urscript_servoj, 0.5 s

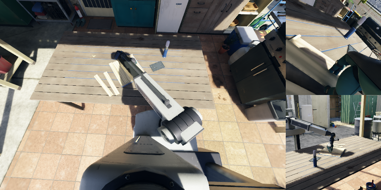R joints -35 74 245 -37 -83 106, 684 310 35, 0 0 -100, 44 -90 0, 31, tips 15 21 122, 24 65 123, 7 70 123, -8 29 67, -16 30 58. Torso joints 690. Base. Camera 10 174 884, 36 1 -93, 3 -100 0
servoj([-0.6110, 1.2993, 0.245, -0.6415, -1.4433, 1.8561])
rq_move(170)
set_thumb([0.015, 0.021, 0.122])
set_index([0.024, 0.065, 0.123])
set_middle([0.007, 0.070, 0.123])
set_ring([-0.008, 0.029, 0.067])
set_little([-0.016, 0.030, 0.058])
set_torso([0.690])
set_base([0.000, 0.000, 0.0000])

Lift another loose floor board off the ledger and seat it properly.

servoj([-0.6119, 1.3404, 0.238, -0.6386, -1.4764, 1.8321])
rq_move(211)
set_thumb([0.016, 0.034, 0.119])
set_index([0.023, 0.057, 0.121])
set_middle([0.006, 0.064, 0.121])
set_ring([-0.008, 0.029, 0.062])
set_little([-0.016, 0.031, 0.057])
set_base([0.000, 0.000, 0.0002])
